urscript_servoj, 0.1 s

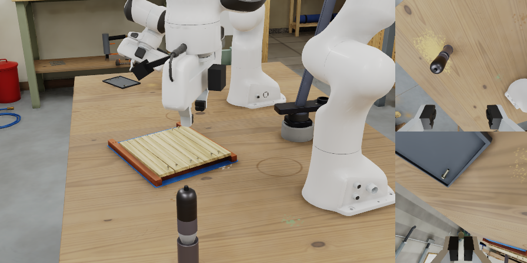R joints -25 19 -16 140 80 47 0, 456 -608 82, 54 41 -74, -82 44 -36, 6. L joints -7 -23 -17 142 -7 61 -50, 438 542 330, 0 0 -100, -50 -86 0, 60. Camera 587 1299 625, -18 -90 -40, -98 21 -2
servoj([-0.4443, 0.3275, -0.2765, 2.4368, 1.4003, 0.8207, -0.0036]) # right
rq_move(236) # right
servoj([-0.1291, -0.4030, -0.3014, 2.4772, -0.1299, 1.0579, -0.8664]) # left
rq_move(65) # left

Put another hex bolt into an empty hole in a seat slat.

servoj([-0.3704, 0.2381, -0.2248, 2.5359, 1.3807, 0.7267, -0.2739]) # right
rq_move(255) # right
